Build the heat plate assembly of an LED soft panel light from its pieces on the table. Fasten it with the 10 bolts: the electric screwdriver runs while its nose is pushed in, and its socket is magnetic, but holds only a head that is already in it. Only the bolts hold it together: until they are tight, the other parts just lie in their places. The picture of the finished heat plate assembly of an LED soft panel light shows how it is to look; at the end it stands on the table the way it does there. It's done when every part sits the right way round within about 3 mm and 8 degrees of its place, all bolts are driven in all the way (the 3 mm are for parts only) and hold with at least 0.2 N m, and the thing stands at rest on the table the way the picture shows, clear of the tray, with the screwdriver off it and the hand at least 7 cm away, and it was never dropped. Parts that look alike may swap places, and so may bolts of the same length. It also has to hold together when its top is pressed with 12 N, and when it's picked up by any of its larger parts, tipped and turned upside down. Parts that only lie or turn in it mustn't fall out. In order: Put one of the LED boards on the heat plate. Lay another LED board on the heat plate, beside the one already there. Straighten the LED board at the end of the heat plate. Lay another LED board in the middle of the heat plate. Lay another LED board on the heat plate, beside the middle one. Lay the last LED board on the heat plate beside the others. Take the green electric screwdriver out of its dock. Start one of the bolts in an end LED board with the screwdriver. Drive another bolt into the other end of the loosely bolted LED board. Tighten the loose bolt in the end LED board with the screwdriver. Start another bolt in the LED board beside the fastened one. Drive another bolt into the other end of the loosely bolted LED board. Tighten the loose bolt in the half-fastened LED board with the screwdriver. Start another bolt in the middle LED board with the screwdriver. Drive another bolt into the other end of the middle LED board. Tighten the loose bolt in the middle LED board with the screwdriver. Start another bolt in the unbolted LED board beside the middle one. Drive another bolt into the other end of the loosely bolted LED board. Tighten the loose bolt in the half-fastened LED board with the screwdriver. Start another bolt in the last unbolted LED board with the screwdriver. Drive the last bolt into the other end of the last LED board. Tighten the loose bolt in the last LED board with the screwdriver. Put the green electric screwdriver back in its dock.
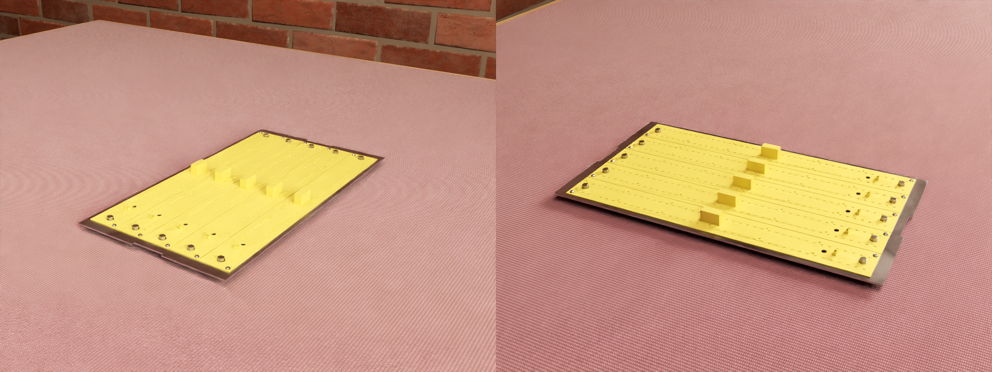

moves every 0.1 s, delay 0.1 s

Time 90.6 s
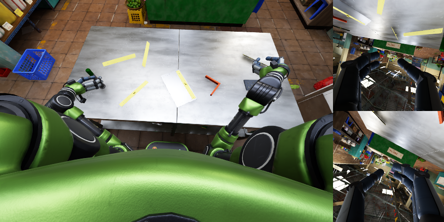C569 R614606353522534592415553501019t500481646i512517647m488517647e554654247 L401637350550544575414516548040t500529645i512472647m488472647e443654250

R539461492520501495500 L521549502476509522500
R533468493516501496500 L520549501476508522500
R528473494514501497500 L521549502476508522500
R519481496509501498500 L520548502476508522500
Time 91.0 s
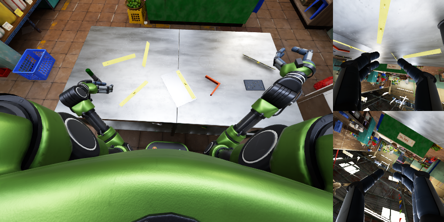C569 R628592351524510596419556514019t500481646i512517647m488517647e558654251 L408654351541574553416508553040t500529645i512472647m488472647e442654250

R510489497 L520548502476508521500
L519545502477508520500
L519542501479508519500
L517537501481507517500
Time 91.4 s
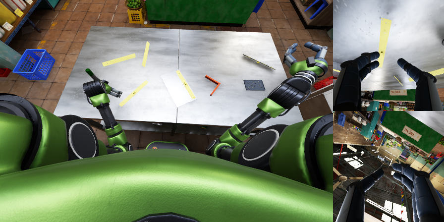C569 R633587350525503597420556519019t500481646i512517647m488517647e560653253 L414672351523594526420503560040t500529645i512472647m488472647e441654251

L515532500484506515500
L511525501487504512500
L508519501490504509500
L505512501494502506500
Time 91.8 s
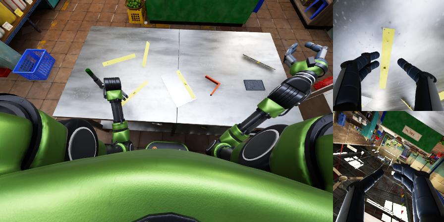C569 R633587350525502597420556519019t500481646i512517647m488517647e560653253 L419684351505600505424501565040t500529645i512472647m488472647e441654255

hold
L501502499
hold
hold
